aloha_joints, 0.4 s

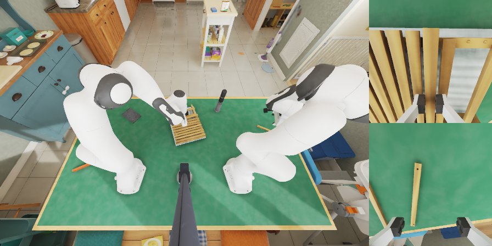R joints -46 13 3 142 -8 27 -109, 402 -682 862, -5 -2 -100, 95 -30 -5, 80. L joints 17 23 23 137 -21 22 -16, 428 23 827, 0 -2 -100, 96 29 0, 15. Head 0 60. Camera -93 0 1656, 50 0 -87, 0 -100 0
[0.288, 0.404, 0.397, 2.390, -0.370, 0.382, -0.281, 0.19, -0.811, 0.222, 0.056, 2.482, -0.148, 0.471, -1.895, 1.00, -0.001, 1.048]

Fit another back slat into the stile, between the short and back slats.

[0.287, 0.404, 0.398, 2.390, -0.369, 0.383, -0.282, 0.14, -0.805, 0.362, -0.052, 2.412, -0.230, 0.341, -1.751, 1.00, -0.002, 1.049]
